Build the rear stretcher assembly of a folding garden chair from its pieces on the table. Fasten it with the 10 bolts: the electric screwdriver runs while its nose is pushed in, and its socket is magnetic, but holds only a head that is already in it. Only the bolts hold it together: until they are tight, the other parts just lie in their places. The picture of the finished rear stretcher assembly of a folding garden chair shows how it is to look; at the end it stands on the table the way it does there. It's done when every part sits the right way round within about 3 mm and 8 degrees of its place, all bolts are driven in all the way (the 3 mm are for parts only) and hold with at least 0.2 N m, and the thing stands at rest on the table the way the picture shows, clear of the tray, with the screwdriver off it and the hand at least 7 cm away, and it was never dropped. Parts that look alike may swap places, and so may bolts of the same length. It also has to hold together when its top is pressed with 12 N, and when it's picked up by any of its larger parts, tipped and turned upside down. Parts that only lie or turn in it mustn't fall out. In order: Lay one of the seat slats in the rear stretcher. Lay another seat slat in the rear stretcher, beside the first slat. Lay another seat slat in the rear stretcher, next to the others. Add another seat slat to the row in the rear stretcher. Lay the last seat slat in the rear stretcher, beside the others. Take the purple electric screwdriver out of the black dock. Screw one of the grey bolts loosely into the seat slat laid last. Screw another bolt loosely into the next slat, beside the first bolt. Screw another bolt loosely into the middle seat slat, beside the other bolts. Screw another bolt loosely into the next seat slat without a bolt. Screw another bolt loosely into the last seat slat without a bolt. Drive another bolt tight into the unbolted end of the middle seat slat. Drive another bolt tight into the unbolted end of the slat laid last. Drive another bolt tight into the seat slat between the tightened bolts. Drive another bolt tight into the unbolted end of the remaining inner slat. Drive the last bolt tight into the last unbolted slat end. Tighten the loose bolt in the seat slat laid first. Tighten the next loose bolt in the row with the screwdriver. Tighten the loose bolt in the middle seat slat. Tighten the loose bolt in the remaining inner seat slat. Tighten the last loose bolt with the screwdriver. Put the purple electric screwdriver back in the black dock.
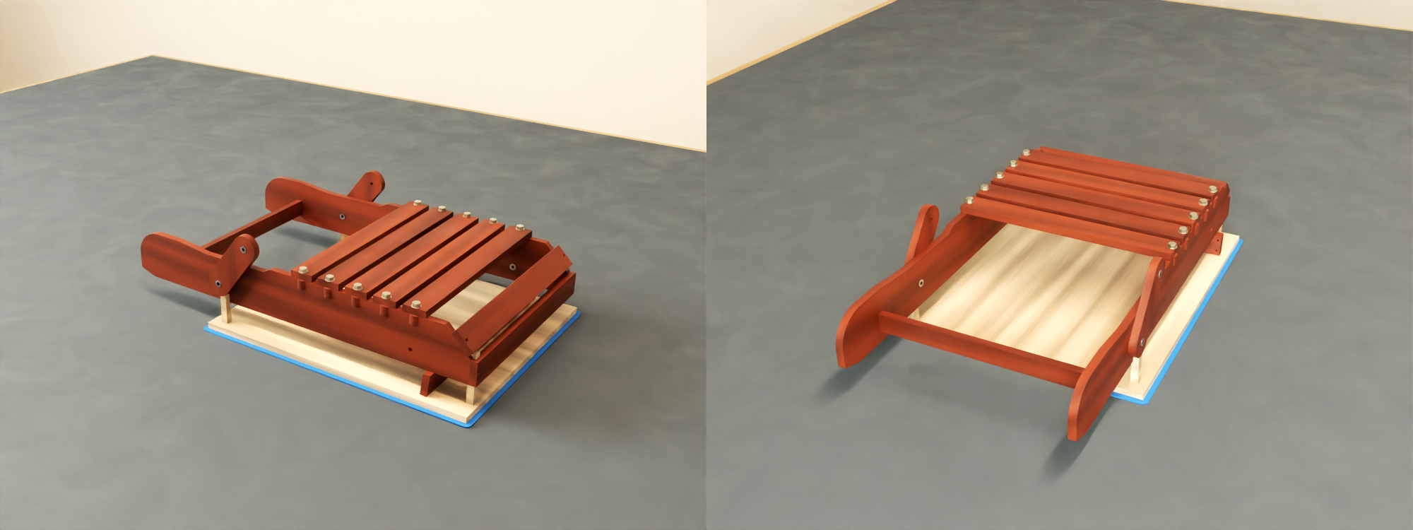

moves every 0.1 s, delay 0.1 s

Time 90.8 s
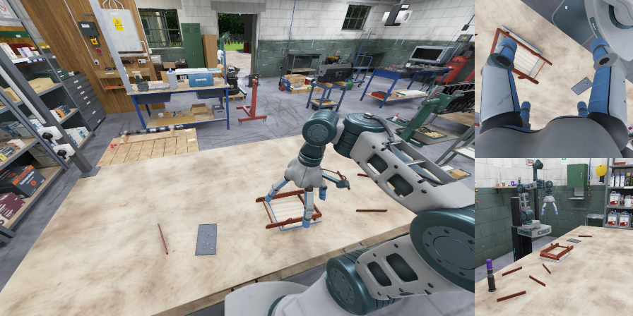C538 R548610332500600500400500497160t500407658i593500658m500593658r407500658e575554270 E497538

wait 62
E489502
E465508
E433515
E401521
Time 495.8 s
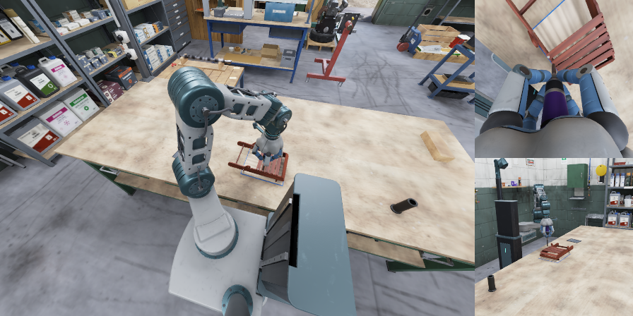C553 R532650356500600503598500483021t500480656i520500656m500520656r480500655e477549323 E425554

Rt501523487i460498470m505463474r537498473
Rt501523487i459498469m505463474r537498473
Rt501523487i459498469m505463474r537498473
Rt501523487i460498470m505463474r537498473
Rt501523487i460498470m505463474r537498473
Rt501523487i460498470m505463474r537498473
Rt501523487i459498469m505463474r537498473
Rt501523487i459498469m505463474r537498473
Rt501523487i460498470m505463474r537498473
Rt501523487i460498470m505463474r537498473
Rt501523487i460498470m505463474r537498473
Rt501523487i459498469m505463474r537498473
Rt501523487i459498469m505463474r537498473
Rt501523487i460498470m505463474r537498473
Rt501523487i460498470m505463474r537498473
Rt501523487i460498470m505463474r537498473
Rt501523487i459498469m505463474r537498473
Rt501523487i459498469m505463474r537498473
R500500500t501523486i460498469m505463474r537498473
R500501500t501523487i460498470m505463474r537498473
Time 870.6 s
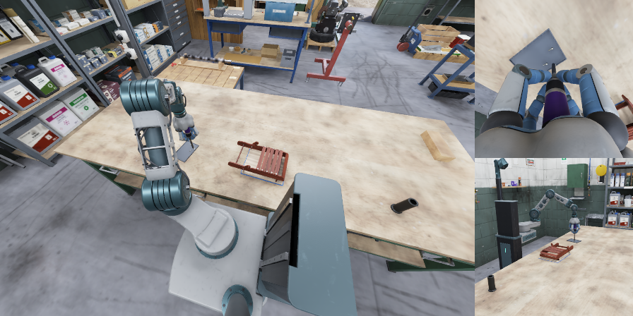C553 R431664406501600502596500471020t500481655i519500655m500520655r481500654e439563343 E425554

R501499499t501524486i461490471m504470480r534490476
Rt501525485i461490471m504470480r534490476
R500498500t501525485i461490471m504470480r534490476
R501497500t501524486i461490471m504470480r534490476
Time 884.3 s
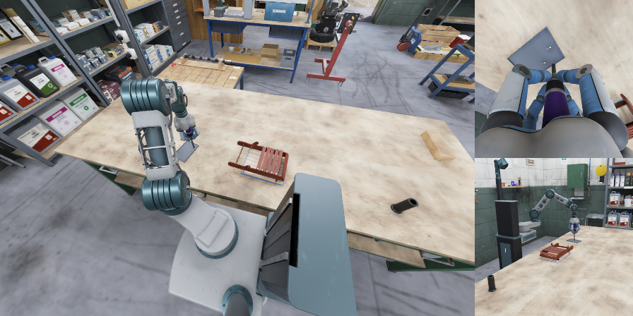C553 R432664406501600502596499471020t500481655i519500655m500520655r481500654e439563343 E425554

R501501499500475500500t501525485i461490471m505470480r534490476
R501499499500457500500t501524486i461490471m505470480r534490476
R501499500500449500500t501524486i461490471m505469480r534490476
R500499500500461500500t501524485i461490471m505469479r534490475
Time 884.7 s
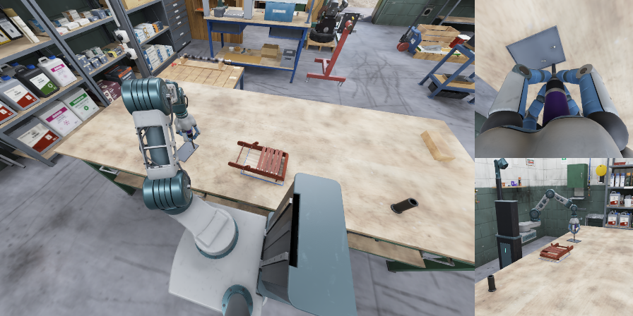C553 R433665406500600502600499505020t500481655i519500655m500520655r481500654e440562344 E425554

R500498500500500500500t501525485i461490471m505470480r534490476
R499498500500535500500t501525485i461490471m505470479r534490475
R499499500500550500500t501524485i461490471m505469479r534490475
R500500500500546500500t501524486i461490471m505469480r534490476
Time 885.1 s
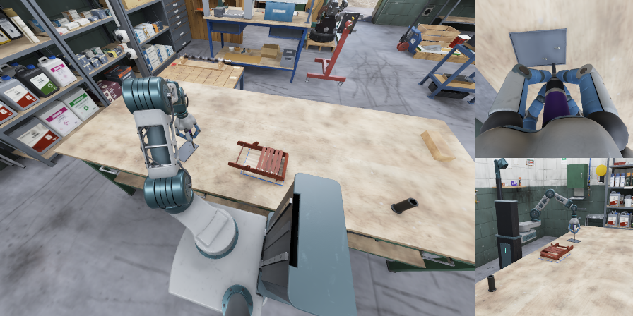C553 R432665406500600502599500513020t500481655i519500655m500520655r481500654e440562344 E425554

R499500500500526500500t501524485i461490471m505469479r534490475
Rt501525485i461490471m505469479r534490475
R500500499t501525485i461490471m505469479r534490475
Rt501524485i461490471m505469479r534490475
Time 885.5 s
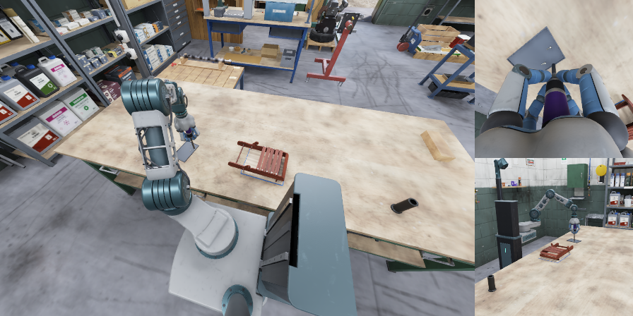C553 R432665406501600502596499471020t500481655i519500655m500520655r481500654e439563344 E425554

Rt501524486i461490471m505469480r534490476
R500500500t501524486i461490472m505469480r534490476
Rt501524485i461490471m505469479r534490475
Rt501524485i461490471m505469479r534490475
Rt501524485i461490471m505469479r534490475
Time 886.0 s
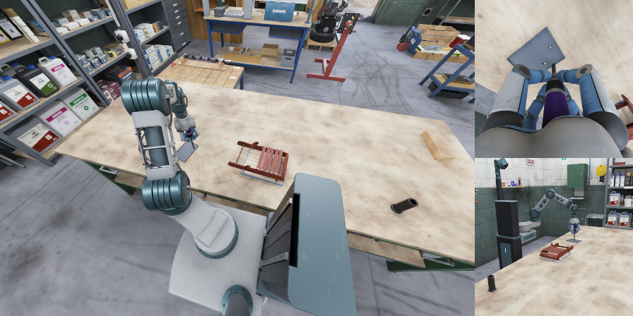C553 R432665406501600502596499471020t500481655i519500655m500520655r481500654e439563343 E425554

Rt501524486i462490472m505469480r534490476
R500498500t501524486i462490472m505469480r534490476
R500495500t501524485i461490471m505469479r534490475
R500489500t501524485i461491471m505469479r534490475
R500482499500501500500t501524485i461491471m505469479r534490475
R500476499500503500500t501524485i461491471m505469479r534490475
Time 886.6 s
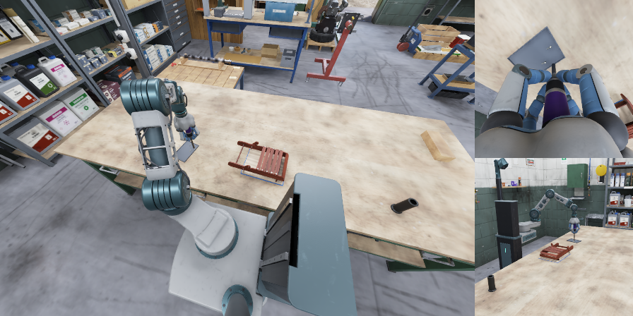C553 R432663406501600502596499471020t500481655i519500655m500520655r481500654e439562343 E425554

R501471500500504500500t501524485i461491471m505469479r534490475
R503468500500505500500t501524485i461491471m505469479r534490475
R508468500500506500500t501524485i461491471m505469479r534490475
R514470500500507500500t501524485i461491471m505469479r534490475
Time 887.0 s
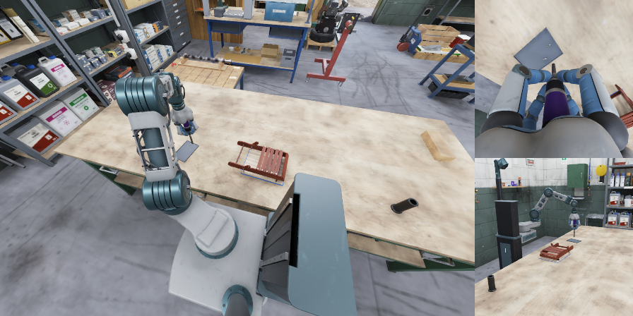C553 R433652406501600502594500466020t500481655i519500655m500520655r481500654e440559338 E425554

R521476498500508500500t501524485i461491471m505469479r534490475
R527483497500508500500t501524485i461491471m505469479r534490475
R533489496500509500500t501524485i461491471m505469479r534490475
R540494496499510500500t501524485i461491471m505469479r534490475
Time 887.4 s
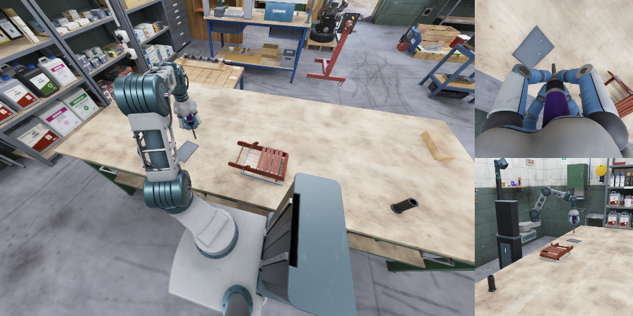C553 R441641405501600503590500456020t500481655i519500655m500520655r481500654e444556335 E425554

R547497496499510500500t501524485i461491471m505469479r534490475
R551498496500510499500t501524485i461491471m505469479r534490475
R553498496500510499500t501524485i461491471m505469479r534490475
R553498495500510500500t501524485i461491471m505469479r534490475
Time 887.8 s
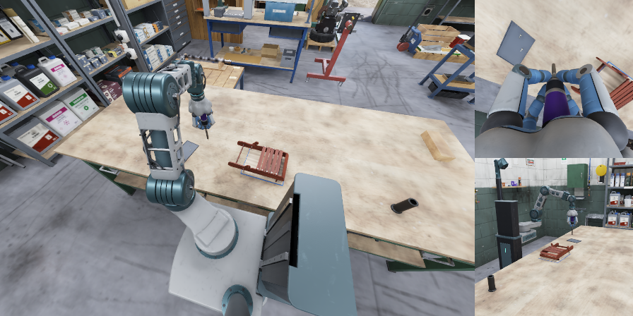C553 R460640403502600502582500443020t500481655i519500655m500520655r481500654e451554333 E425554

R551499495500511500500t501524485i461491471m505469479r534490475
R550499495500511500500t501524485i461491471m505469479r533490475
R551499496500511500500t501524485i461491471m505469479r533490475
R553498496500511499500t501524485i461491471m505469479r533490475
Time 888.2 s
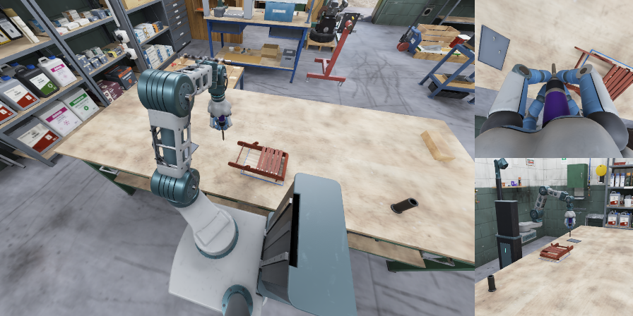C553 R482640401502600502572500431020t500481655i519500655m500520655r481500654e459553334 E425554

R553497495500510499500t501524486i461491471m505469480r533490476e521505506
R551497494500510500500t501524486i461491471m505469480r533490476
R551498494500510500500t501524486i461491471m505469480r533490476
R552499494500509499500t501524485i461491471m505469479r533490475
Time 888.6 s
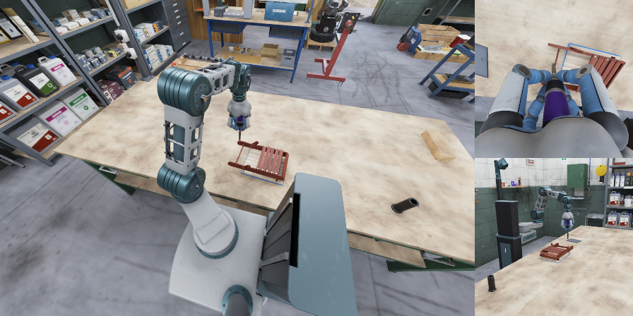C553 R505638398502600501560500420020t500481655i519500655m500520655r481500654e469554337 E425554

R552500494500509499500t501524485i461491471m505469479r533490475
R550500495500508500500t501524486i461491471m505469479r533490476
R546499496500507500500t501524486i461491471m505469479r533490476
R540501496500507500500t501524486i461491471m505469479r533490476
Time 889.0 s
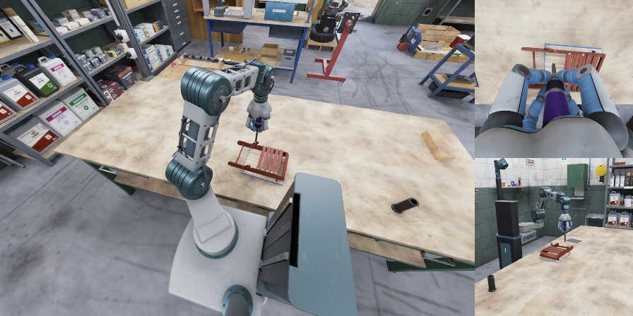C553 R527638396502600501549499413020t500481655i519500655m500520655r481500654e481557341 E425554

R533504496501506499500t501524486i461491471m505469480r533490476
R526507497501505499500t501524485i461491471m505469479r533490476
R518510497500504500500t501524485i461491471m505469479r533490476
R511511498500502500500t501524486i461491471m505469479r533490476
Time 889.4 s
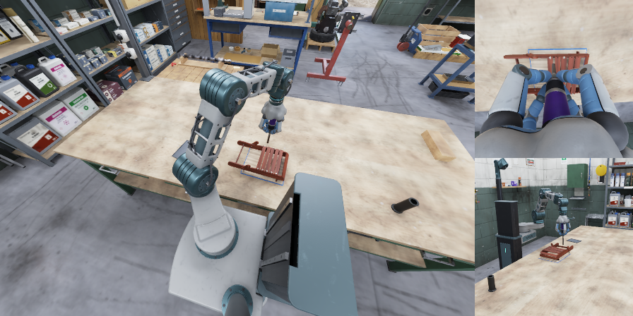C553 R542640394503600501541500409020t500481655i519500655m500520655r481500654e491559344 E425554

R505510500t501524486i461491471m505469479r533490476
R500506500t501524486i461491471m505469479r533490476
R499503500t501524485i461491471m505469479r533490476
Rt501524485i461491471m505469479r533490476
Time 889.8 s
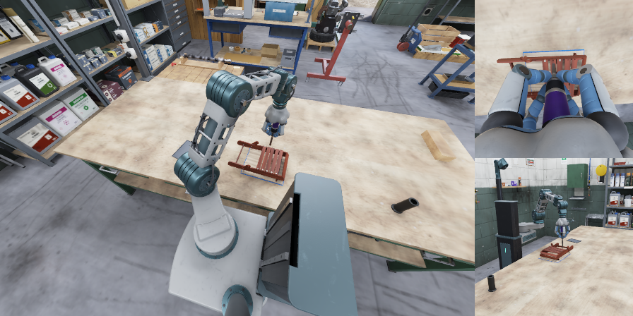C553 R545645394502600501539500408020t500481655i519500655m500520655r481500654e493561345 E425554

Rt501524486i461491471m505469479r533490476
Rt501524486i461491471m505469479r533490476
Rt501524486i461491471m505469479r533490476
Rt501524485i461491471m505469479r533490476
Rt501524485i461491471m505469479r533490476
Rt501524486i461491471m505469479r533490476
Rt501524486i461491471m505469479r533490476
Rt501524486i461491471m505469479r533490476
Rt501524485i461491471m505469479r533490476
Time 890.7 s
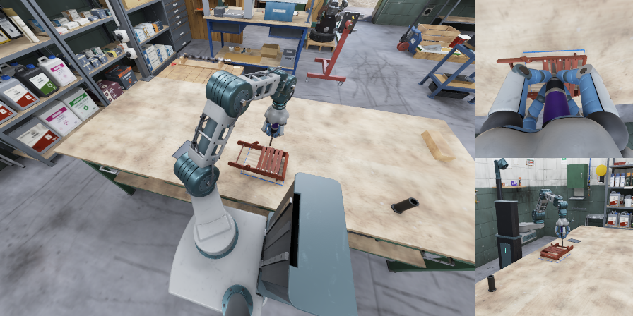C553 R545645394503600501539500408020t500481655i519500655m500520655r481500654e493561345 E425554

Rt501524485i461491471m505469479r533490476
Rt501524486i461491471m505469479r533490476
Rt501524486i461491471m505469479r533490476
Rt501524486i461491471m505469479r533490476
Rt501524486i461491471m505469479r533490476
Rt501524486i461491471m505469479r533490476
Rt501524486i461491471m505469479r533490476
Rt501524486i461491471m505469479r533490476
Rt501524486i461491471m505469479r533490476
Rt501524486i461491471m505469479r533490476
Rt501524486i461491471m505469479r533490476
Rt501524486i461491471m505469479r533490476
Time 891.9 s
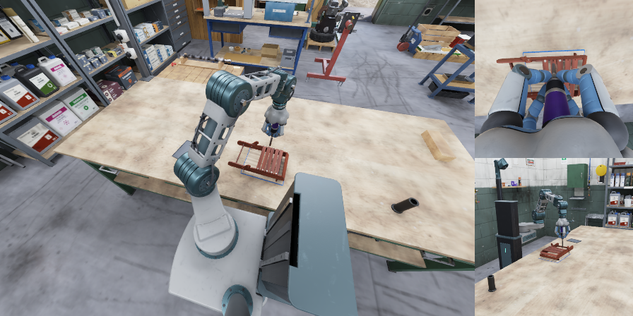C553 R545645394503600501539500408020t500481655i519500655m500520655r481500654e493561345 E425554

Rt501524486i461491471m505469479r533490476
Rt501524486i461491471m505469479r533490476
Rt501524486i461491471m505469479r533490476
Rt501524486i461491471m505469479r533490476
Rt501524486i461491471m505469479r533490476
Rt501524486i461491471m505469479r533490476
Rt501524486i461491471m505469479r533490476
Rt501524486i461491471m505469479r533490476
Rt501524486i461491471m505469479r533490476
Rt501524486i461491471m505469479r533490476
Rt501524486i461491471m505469479r533490476
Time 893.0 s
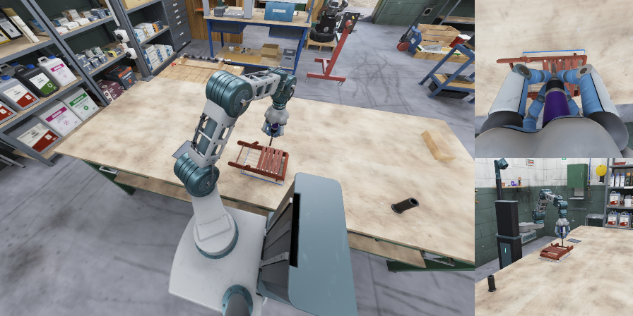C553 R545645394503600501539500408020t500481655i519500655m500520655r481500654e493561345 E425554

Rt501524486i461491471m505469479r533490476
Rt501524486i461491471m505469479r533490476
Rt501524486i461491471m505469479r533490476
Rt501524486i461491471m505469479r533490476
Rt501524486i461491471m505469479r533490476
Rt501524486i461491471m505469479r533490476
Rt501524486i461491471m505469479r533490476
Rt501524486i461491471m505469479r533490476
Rt501524486i461491471m505469479r533490476
R500501501t501524486i461491471m505469479r533491477
R501504503t501524486i461491471m505469479r533491477
R501506504t501524486i461491471m505469479r533491477
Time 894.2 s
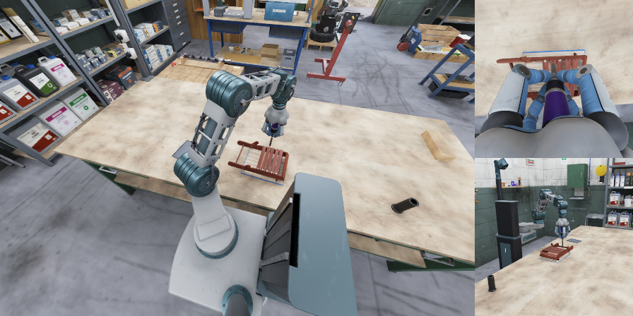C553 R545645394503600501539500408020t500481655i519500655m500520655r481500654e493561345 E425554

R500504502t501524486i461491471m505469479r533491476
R500501501t501524485i461491470m505469478r533491476
Rt501524485i461491470m505469478r533491476
Rt501524486i461491471m505469479r533491476
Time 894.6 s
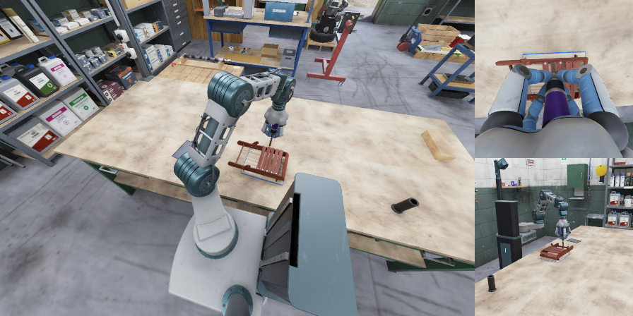C553 R545647395503600501539500408020t500481655i519500655m500520655r481500654e494562346 E425554

Rt501524486i461491471m505469479r533491476
Rt501524486i461491471m505469479r533491476
Rt501524486i461491471m505468479r533491477
Rt501524486i461491471m505468479r533491477
Rt501524486i461491471m505468479r533491477
R500502499t501524486i461491471m505468479r533491477
R500504499t501524485i461491470m505468478r533491476
Rt501524485i461491470m505468478r533491476
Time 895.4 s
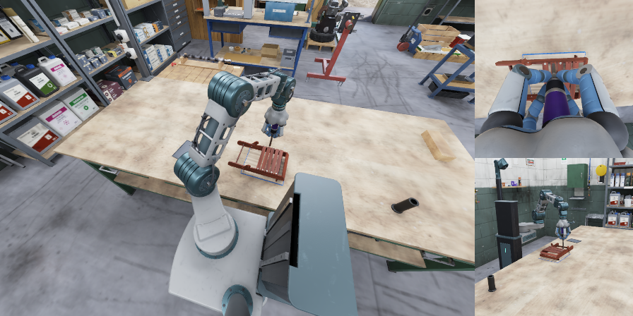C553 R545648395503600501539500408020t500481655i519500655m500520655r481500654e494562346 E425554

R500499500t501524486i461491471m505468479r533491477
Rt501524486i461491471m505468479r533491476
R500498500t501524486i461491471m505468479r533491477
Rt501524485i461491470m505468478r533491476
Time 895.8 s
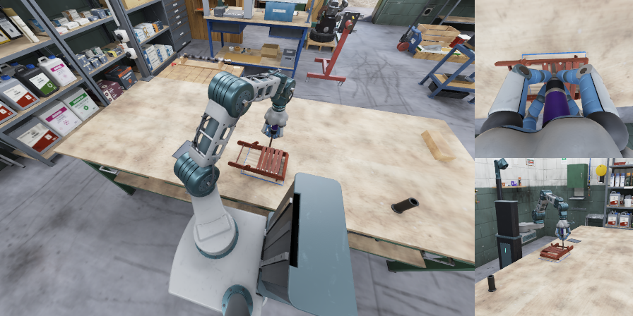C553 R545649395503600501539500408020t500481655i519500655m500520655r481500654e495562346 E425554

Rt501524485i461491470m505468478r533491476
Rt501524486i461491471m505468479r533491477
Rt501524486i461491471m505468478r533491476
Rt501524486i461491471m505468479r533491477
Rt501524485i461491470m505468478r533491476
Rt501524485i461491470m505468478r533491476
Rt501524486i461491471m505468479r533491477
Rt501524486i461491471m505468478r533491476
Rt501524486i461491471m505468479r533491477
Rt501524485i461491470m505468478r533491476
Rt501524485i461491470m505468478r533491476
Rt501524486i461491471m505468479r533491477
Rt501524486i461491471m505468478r533491476
Rt501524486i461491471m505468479r533491477
Rt501524485i461491470m505468478r533491476
Rt501524485i461491470m505468478r533491476
Rt501524486i461491471m505468479r533491477
R499500500t501524486i461491471m505468478r533491476
Rt501524486i461491471m505468479r533491477
R499501500t501524485i461491470m505468478r533491476
R500501500t501524485i461491470m505468478r533491476
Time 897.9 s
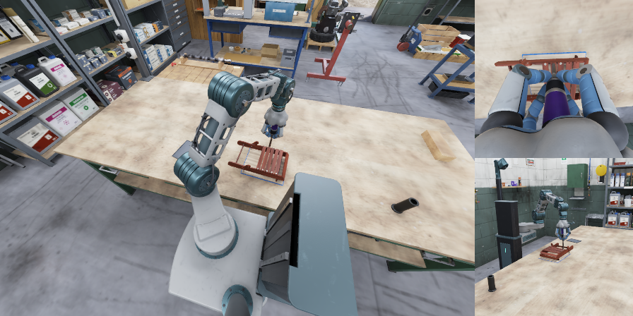C553 R545649395503600501539500408020t500481655i519500655m500520655r481500654e494562346 E425554

R500502499t501524486i461491471m505468479r533491477
Rt501524486i461491471m505468478r533491476
Rt501524486i461491471m505468479r533491477
R500500500t501524486i461491471m505468478r533491476
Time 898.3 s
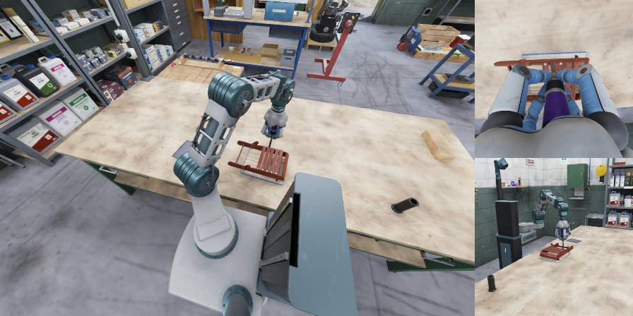C553 R545650395503600501539500408020t500481655i519500655m500520655r481500654e494562346 E425554

Rt501524486i461491471m505468478r533491476
Rt501524486i461491471m505468478r533491476
Rt501524486i461491471m505468478r533491477
Rt501524486i461491471m505468478r533491477
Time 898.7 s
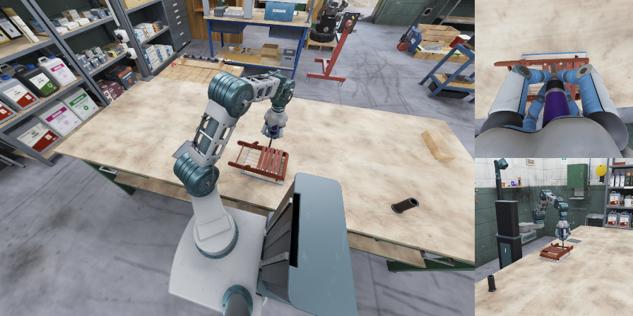C553 R545650395503600501539500408020t500481655i519500655m500520655r481500654e494562346 E425554

Rt501524486i461491471m505468478r533491477
Rt501524486i461491471m505468478r533491476
R499500501t501524486i461491471m505468478r533491476
Rt501524486i461491471m505468478r533491477
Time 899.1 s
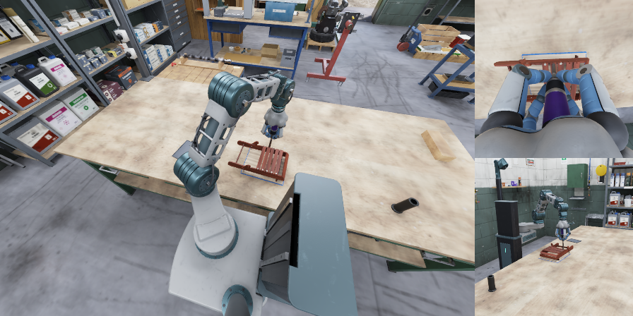C553 R545650395503600501539500408020t500481655i519500655m500520655r481500654e495562346 E425554

R499499502t501524486i461491471m505468478r533491477
Rt501524486i461491471m505468478r533491477
R499499500t501524485i461491470m505468478r533491476
R498499499t501524485i461491470m505468478r533491476
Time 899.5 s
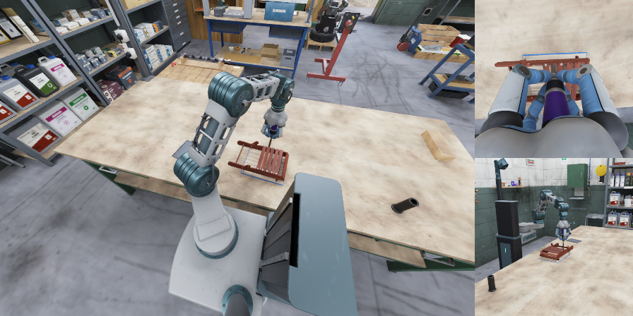C553 R545650395503600501539500408020t500481655i519500655m500520655r481500654e494562346 E425554

Rt501524486i461491471m505468478r533491477
R500500498t501524485i461491471m505468478r533491476
R501500498t501524485i461491471m505468478r533491476
R501499499t501524486i461491472m505468478r533491477
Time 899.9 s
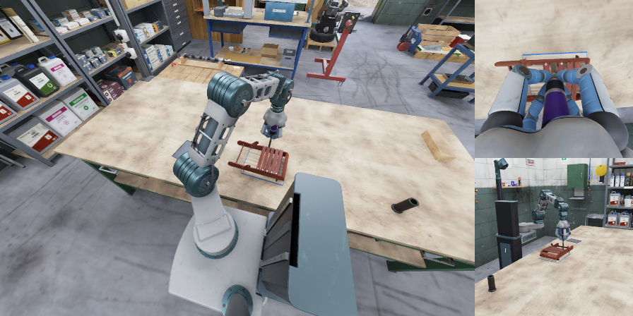C553 R544650395503600501539500408020t500481655i519500655m500520655r481500654e494562346 E425554

R501499500t501524486i461491471m505468478r533491476
R501500501t501524486i461491471m505468478r533491476
Rt501524486i461491471m505468478r533491477
R500499501t501524486i461491471m505468478r533491477
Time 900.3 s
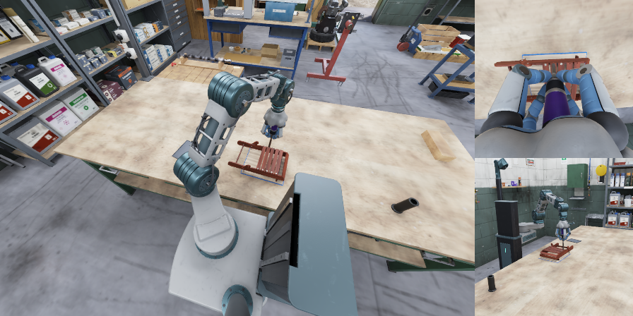C553 R545650395503600501539500408020t500481655i519500655m500520655r481500654e494562346 E425554

R500500500t501524486i461491471m505468478r533491477
Rt501524486i461491471m505468478r533491477
R499500499t501524486i461491471m505468478r533491477
Rt501524486i461491471m505468478r533491477
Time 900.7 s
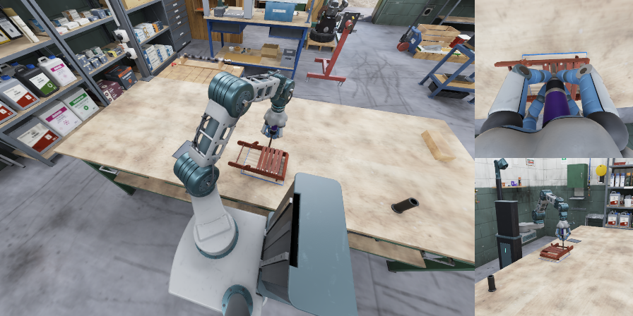C553 R545650395503600501539500408020t500481655i519500655m500520655r481500654e495562346 E425554

Rt501524486i462491472m505468478r533491477
Rt501524486i462491472m505468478r533491477
Rt501524486i461491471m505468478r533491477
Rt501524486i461491471m505468478r533491477
